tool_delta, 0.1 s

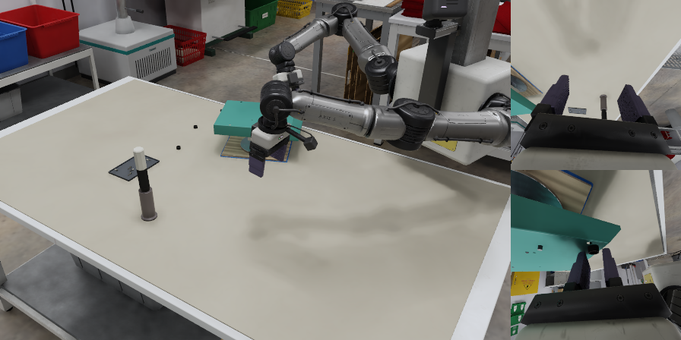R 132 744 1640, 23 85 -48, 90 0 43, 23. L 26 640 1049, -11 99 8, -59 0 -81, 80. Base. Camera 899, 0 53 85, 100 1 0

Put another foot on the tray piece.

R494500488500500500505
